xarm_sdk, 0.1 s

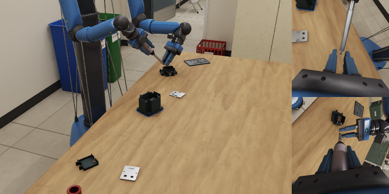R 455 60 213, 9 68 -72, 0 73 69, 37. L 450 178 107, 1 -65 -76, -100 0 -1, 22. Base. Camera 1672 -908 737, -70 54 -46, 62 79 -2
right.set_servo_cartesian([455.0, 60.3, 212.9, 136.5, 3.9, 176.2])
right.set_gripper_position(330)
left.set_servo_cartesian([449.9, 178.5, 106.5, -179.4, -40.5, -90.4])
left.set_gripper_position(196)
base.move(0.0, 0.0, 0.0)

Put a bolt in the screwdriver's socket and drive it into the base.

right.set_servo_cartesian([456.3, 56.0, 218.5, 136.6, 4.1, 176.2])
right.set_gripper_position(242)
left.set_servo_cartesian([449.1, 183.5, 110.5, -178.8, -40.2, -91.0])
base.move(-0.1, 0.0, 0.0)
